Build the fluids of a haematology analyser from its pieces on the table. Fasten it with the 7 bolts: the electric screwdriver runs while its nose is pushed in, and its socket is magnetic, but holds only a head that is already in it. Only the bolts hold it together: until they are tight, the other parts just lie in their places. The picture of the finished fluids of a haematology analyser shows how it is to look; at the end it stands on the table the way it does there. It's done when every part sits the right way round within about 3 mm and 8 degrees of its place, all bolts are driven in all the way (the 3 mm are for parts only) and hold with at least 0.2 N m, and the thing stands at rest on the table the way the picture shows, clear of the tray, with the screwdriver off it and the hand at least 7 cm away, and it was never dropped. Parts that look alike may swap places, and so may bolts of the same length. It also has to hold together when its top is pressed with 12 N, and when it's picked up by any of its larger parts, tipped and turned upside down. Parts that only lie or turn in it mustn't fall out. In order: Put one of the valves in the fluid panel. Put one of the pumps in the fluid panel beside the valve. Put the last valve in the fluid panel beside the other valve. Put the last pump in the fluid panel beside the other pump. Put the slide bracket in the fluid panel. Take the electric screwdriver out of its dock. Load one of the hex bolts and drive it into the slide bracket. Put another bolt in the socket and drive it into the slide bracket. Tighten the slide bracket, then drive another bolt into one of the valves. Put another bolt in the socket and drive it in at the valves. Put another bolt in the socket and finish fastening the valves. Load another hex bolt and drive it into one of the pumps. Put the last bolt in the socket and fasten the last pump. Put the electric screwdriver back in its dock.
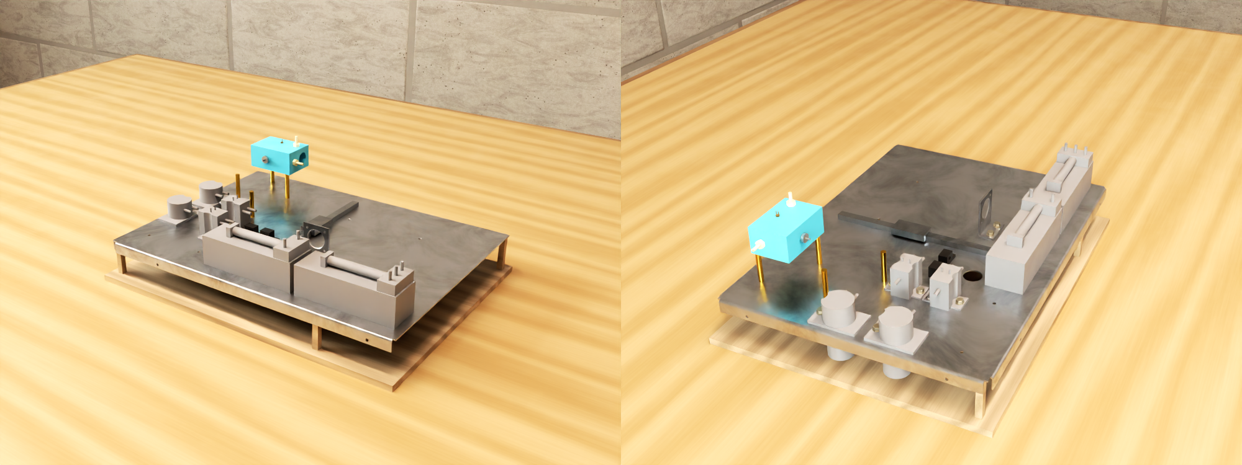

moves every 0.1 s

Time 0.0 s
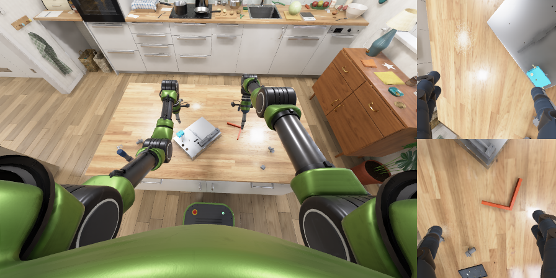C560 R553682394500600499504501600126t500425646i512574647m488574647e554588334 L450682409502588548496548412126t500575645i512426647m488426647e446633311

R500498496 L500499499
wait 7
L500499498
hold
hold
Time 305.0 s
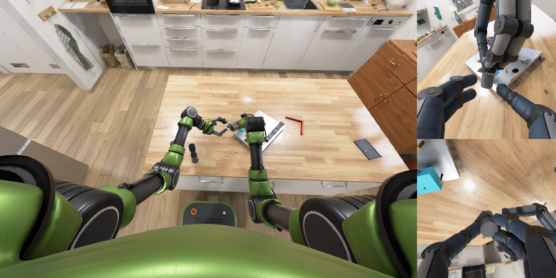C560 R539672374454580538425489434014t500484645i512517647m488515647e556654259 L525676375588536530511547412028t500523646i512478647m488478646e455646289

R525512491490518497500 L484492494
R532515489487522497500 L481492497498498500500
R538517488485526497500 L478491501497494501500
R540519487484528496500 L477490505496491502500
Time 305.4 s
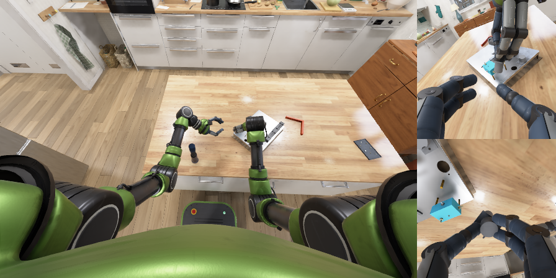C560 R550677370466587536412484456014t500484645i512517647m488515647e556654261 L519674374587537532513545412028t500523646i512478647m488478646e453647287

R540519488484528496500 L477489509495489503500
R536519489486525496500 L480490511495489503500
R530519490487522497500 L482492511495489503500
R523518492490517497500 L484493510496491502500
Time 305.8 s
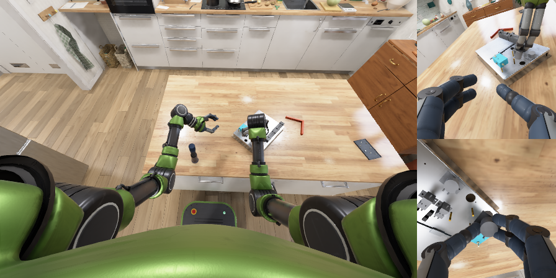C560 R563685367480593529402482488014t500485645i512517647m488515647e557653265 L512671378581542540523541412028t500523646i512478647m488478646e451648286

R516517494492513498500 L486493509496492502500
R509515496495508498500 L487494508497492501500
R505514498497505499500 L487494507497493501500
R502513499 L490495505498495501500
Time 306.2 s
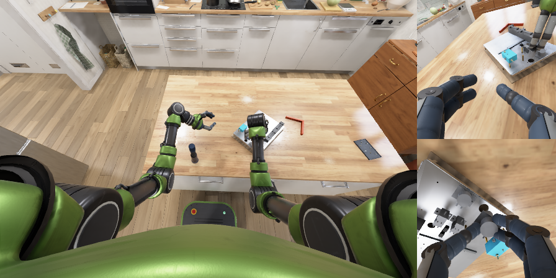C560 R567691365485596524401484501014t500485645i512517647m488515647e557653267 L507669381576545546530537412028t500523646i512478647m488478646e450648286

R501513499499501500500 L494496502498497501500
R500510499
hold
hold
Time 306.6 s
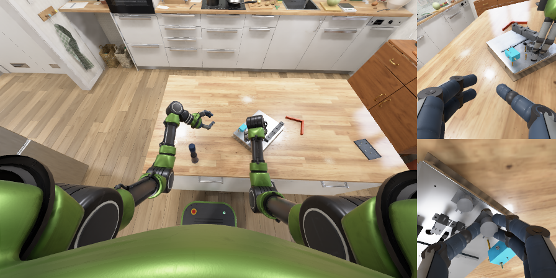C560 R568694365485596523401484503014t500485645i512517647m488515647e557653267 L505668382575547547532536413028t500523646i512478647m488478646e450648286

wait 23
Ri500489496
hold
R500501499500501500500
R500503499
R500504499
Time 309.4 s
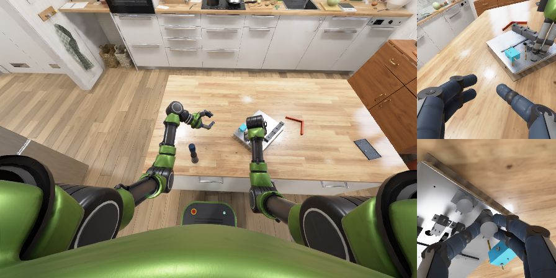C560 R568695365485596523401484503014t500484645i512517647m488515647e557653267 L505668382575547547532536413028t500523646i512478647m488478646e450648286

R500503499
R500502498
R500501497
R500500497499500499500
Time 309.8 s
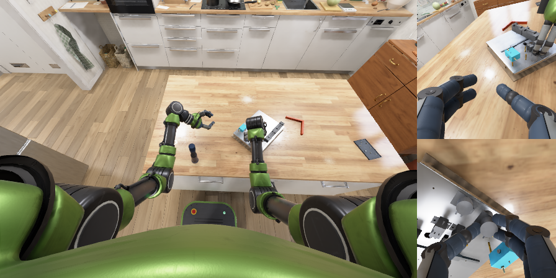C560 R568696365485596523401484503014t500484645i512517647m488515647e557653267 L505668382575547547532536413028t500523646i512478647m488478646e450648286

R500499499497500498500
R499498501494500497500
R499498502493500496500
R498499503492500495500
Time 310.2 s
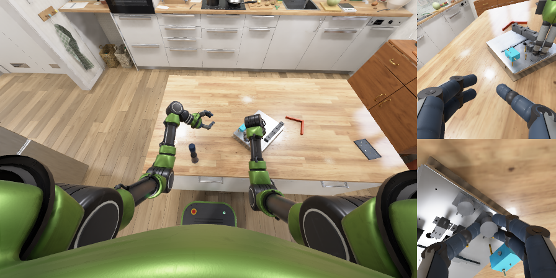C560 R568696365488598518401487504014t500484645i512517647m488515647e557652270 L505668382575547547532536413028t500523646i512478647m488478646e450648286

R498499503491500495500
R498499503491500496500
R498499503492500496500
R498500502493500496500m500496499
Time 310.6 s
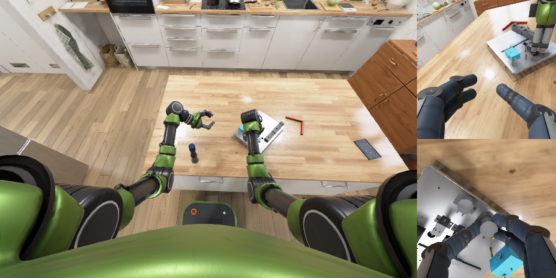C560 R567696366493599508400493505014t500484645i512517647m488515647e556650276 L505668382575547547532536413028t500523646i512478647m488478646e450648286

R498501502493500496500
R498501502494500497500
R498502502496500497500
R499502502497500498500
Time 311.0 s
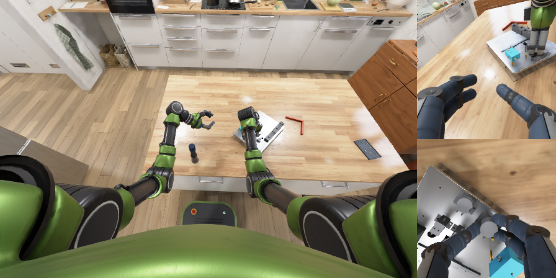C560 R567697367497600501400497506014t500485645i512517647m488515647e555648281 L505668382575547547532536413028t500523646i512478647m488478646e450648286

R499504501
R500504500
R500505499501500501500
R500505499502500501500
